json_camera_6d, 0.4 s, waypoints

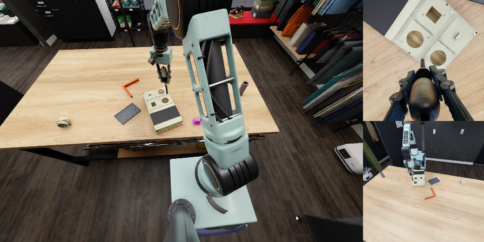R -98 -249 725, -1 49 87, -98 -19 10, 30. Base. Camera 1427, 0 -50 -86
{"arm": {"position": [-0.098, -0.249, 0.725], "rotation": [-0.217, 0.847, -0.485, -0.976, -0.194, 0.099], "gripper": 0.030}, "base": [0.000, 0.000, 0.000]}

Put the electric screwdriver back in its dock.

{"arm": {"position": [-0.086, -0.250, 0.725], "rotation": [-0.215, 0.830, -0.515, -0.970, -0.241, 0.018], "gripper": 0.019}, "base": [0.000, 0.000, 0.000]}
